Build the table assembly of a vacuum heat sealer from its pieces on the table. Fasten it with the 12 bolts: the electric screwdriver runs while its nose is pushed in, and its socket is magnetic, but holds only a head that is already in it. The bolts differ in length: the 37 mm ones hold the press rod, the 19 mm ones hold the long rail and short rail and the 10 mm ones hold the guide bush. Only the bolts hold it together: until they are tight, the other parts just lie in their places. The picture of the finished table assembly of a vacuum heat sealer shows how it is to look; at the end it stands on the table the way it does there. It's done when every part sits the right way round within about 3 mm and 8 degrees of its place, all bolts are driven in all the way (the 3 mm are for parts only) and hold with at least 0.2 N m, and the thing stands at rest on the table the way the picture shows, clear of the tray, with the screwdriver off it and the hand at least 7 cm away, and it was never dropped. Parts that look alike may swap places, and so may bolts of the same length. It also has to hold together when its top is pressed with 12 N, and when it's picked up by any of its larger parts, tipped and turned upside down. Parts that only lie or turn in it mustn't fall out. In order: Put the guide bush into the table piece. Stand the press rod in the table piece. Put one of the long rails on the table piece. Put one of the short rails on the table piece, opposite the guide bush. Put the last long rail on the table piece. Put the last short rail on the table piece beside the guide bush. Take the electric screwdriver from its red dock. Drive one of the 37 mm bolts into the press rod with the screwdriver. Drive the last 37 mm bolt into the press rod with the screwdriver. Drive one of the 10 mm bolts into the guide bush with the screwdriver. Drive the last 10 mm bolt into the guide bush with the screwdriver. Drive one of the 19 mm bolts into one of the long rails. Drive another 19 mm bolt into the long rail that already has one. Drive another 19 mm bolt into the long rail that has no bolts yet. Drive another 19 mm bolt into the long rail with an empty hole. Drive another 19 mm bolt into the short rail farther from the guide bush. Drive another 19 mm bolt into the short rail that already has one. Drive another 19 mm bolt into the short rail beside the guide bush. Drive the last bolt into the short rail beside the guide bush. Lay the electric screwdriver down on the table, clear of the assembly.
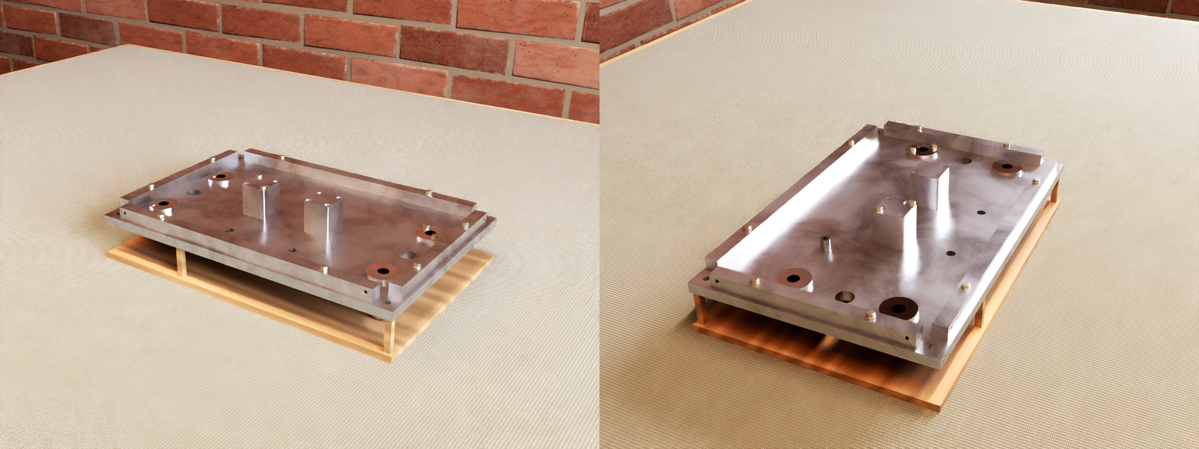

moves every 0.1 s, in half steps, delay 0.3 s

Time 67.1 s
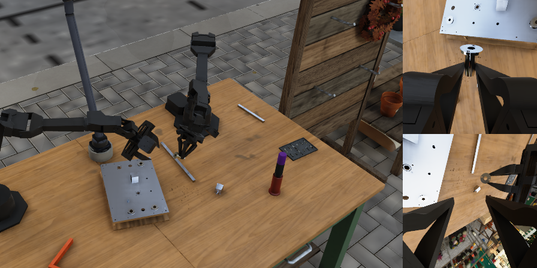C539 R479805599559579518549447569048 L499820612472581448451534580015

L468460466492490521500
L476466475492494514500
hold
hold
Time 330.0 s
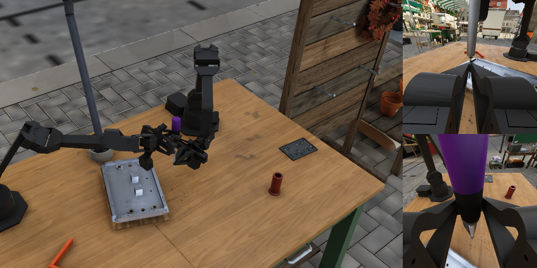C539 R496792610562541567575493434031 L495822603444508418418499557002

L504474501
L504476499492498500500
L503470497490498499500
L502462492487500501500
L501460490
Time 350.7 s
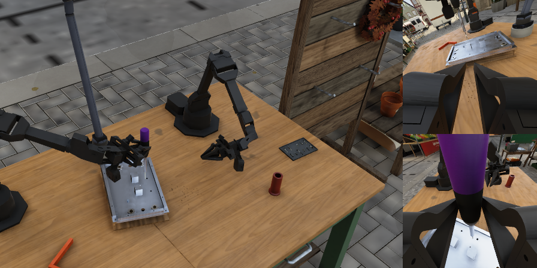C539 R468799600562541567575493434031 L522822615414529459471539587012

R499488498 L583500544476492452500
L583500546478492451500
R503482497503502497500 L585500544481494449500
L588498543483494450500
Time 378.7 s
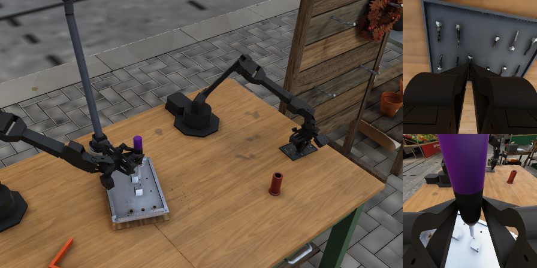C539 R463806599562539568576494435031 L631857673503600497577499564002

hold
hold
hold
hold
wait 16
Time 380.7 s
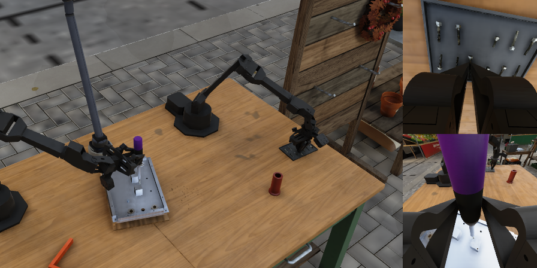C539 R463806599562539568576494435031 L631857673503600497577499564002

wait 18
R505482497 L504484499
R509484496501500498500 L497456495495496495500
R513488497 L485428488491492494500
R513488497 L465406476483486493500
R511486499 L450394462475480491500
R509486498 L429408447469476493500
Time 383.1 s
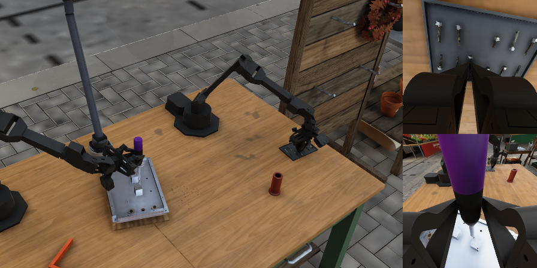C539 R463808599561540568576495435031 L630857673502600497577500564002

R506488500 L411426438465472499500
R506488500 L397440437462472504500
R504492501 L389448436460470510500
R502494501 L386452438461472514500
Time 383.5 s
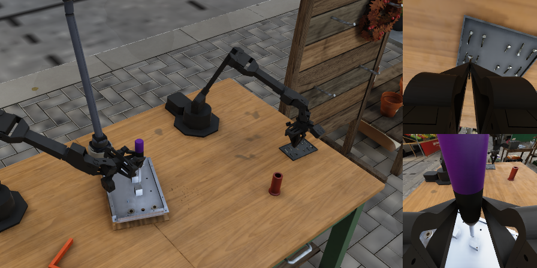C539 R464809599561540568576495435031 L622846668504599487569507572002

R501496502503500497500 L386456438462472519500
R501496502 L385460435465476523500
R501496502 L386462433465478528500
R501498502 L385464435468480533500
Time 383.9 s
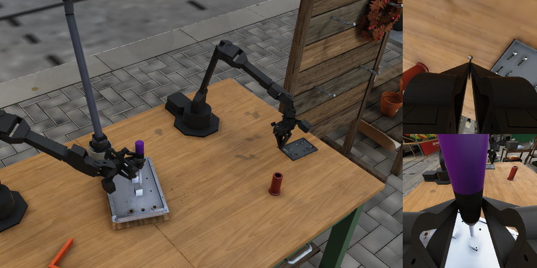C539 R464811599561540568576494435031 L604841659499595468555527579002

R500500500501500498500 L386464438470484535500
R498504499 L386466440473486538500
R496512499498498501500 L388468440478490542500
R494520498497498503500 L392472441482492545500
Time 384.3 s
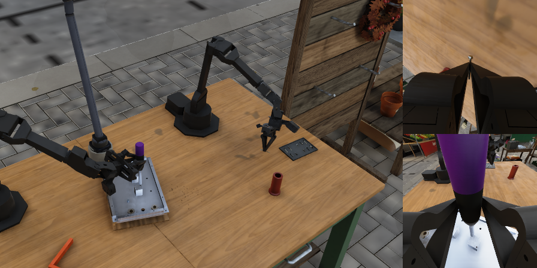C539 R464813599561540568576494435031 L584838649486586451537550578002

R493524496 L395474444485494548500
L399476445489496549500
L399478445493498550500
L399482443498500551500
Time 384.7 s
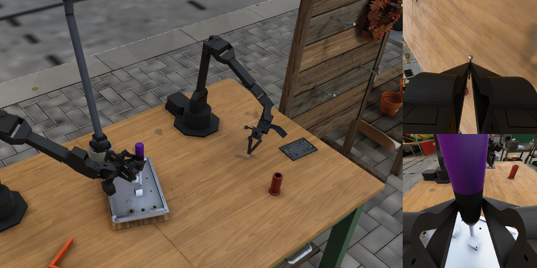C539 R464813599561540569576494436031 L569837641472577443521563575002

R495520496 L399482443500502552500
R497520497 L402478440503502551500
R497520497496500505500 L407474439503504549500
L409470438506504547500
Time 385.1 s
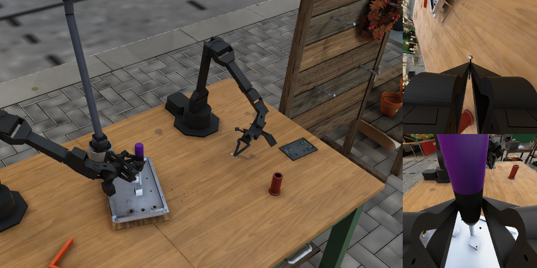C539 R464814599561540569576494436031 L554834633453566441502568573002

R494520498 L409466438506506545500
L411466440510506546500
L410468442513508545500
R496520499 L413470445515508545500
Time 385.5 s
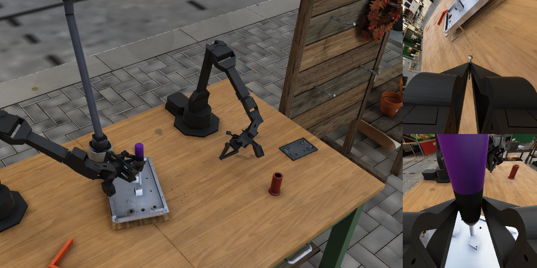C539 R464814599561540569576494436031 L539832625436553444485563576002

L415472448517508544500
L414472450517508544500
L414472451519510543500
R496520499 L414472451520510541500
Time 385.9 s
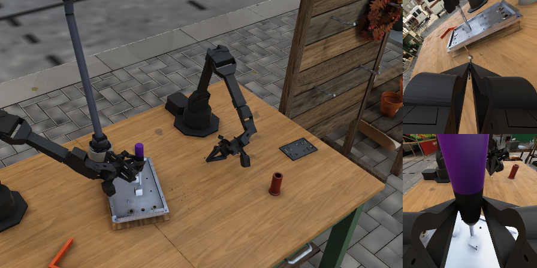C539 R464814599561540569576494436031 L525830617423540451474550582002

L418472453522512541500
L421474454522512539500
L425474455523512537500
L431474458520510532500
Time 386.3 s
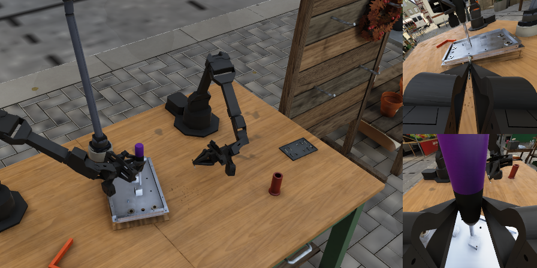C539 R464814599561540568576494436031 L511828611413527459468532589002

R496520499 L438472462517510528500
L448474469515508523500
L461476477509506519500
R496520499 L474480482505504514500
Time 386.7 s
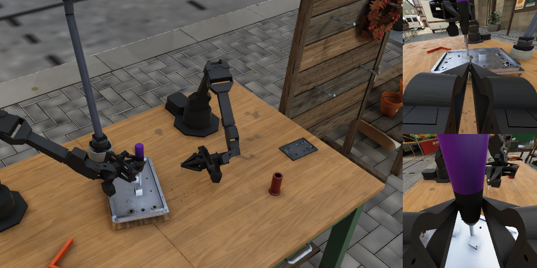C539 R464814599561540568576494436031 L500826605407514467469512594002

L483482485
hold
R494520498
L496484493498500501500
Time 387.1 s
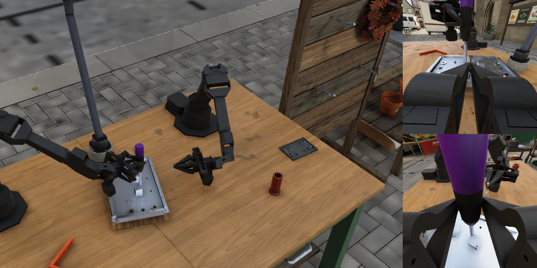C539 R464814599561540568576494436031 L494825602405508471471502596002

hold
R494522498
hold
hold
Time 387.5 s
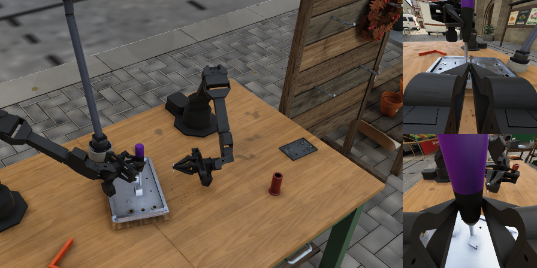C539 R464814599561540568576494436031 L493825602404507471471501596002

hold
hold
hold
hold
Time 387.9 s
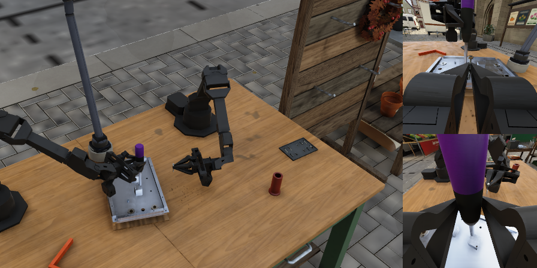C539 R464815599561540568576494436031 L493825602404507471471501596002

hold
hold
hold
hold
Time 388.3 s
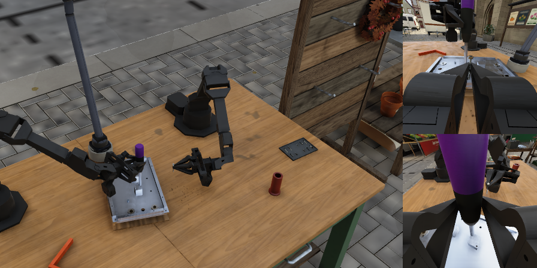C539 R464815599561540568576494436031 L493825602404507471471501596002

hold
hold
hold
hold
